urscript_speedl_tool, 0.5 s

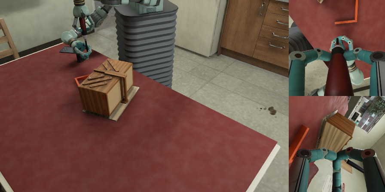R -363 708 1344, 70 19 -69, 14 -98 -14, 1, tips 0 -9 130, 7 4 131, -7 4 131. L -362 542 1348, 1 100 -1, -63 0 -78, 27, tips 0 24 132, 18 -9 132, -18 -8 132. Base. Camera 835, 0 61 79, 100 1 0

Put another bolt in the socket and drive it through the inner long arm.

speedl(in_tool([0.000, 0.000, 0.000, 0.00, 0.00, 0.00]), a=5) # right
rq_move(254) # right
set_thumb([0.000, 0.000, 0.000]) # right
set_index([0.000, 0.000, 0.000]) # right
set_middle([0.000, 0.000, 0.000]) # right
speedl(in_tool([0.000, 0.001, 0.004, 0.00, 0.00, 0.00]), a=5) # left
rq_move(234) # left
set_thumb([0.000, 0.000, 0.000]) # left
set_index([0.000, 0.000, 0.000]) # left
set_middle([0.000, 0.000, 0.000]) # left
set_base([0.000, 0.000, 0.000])
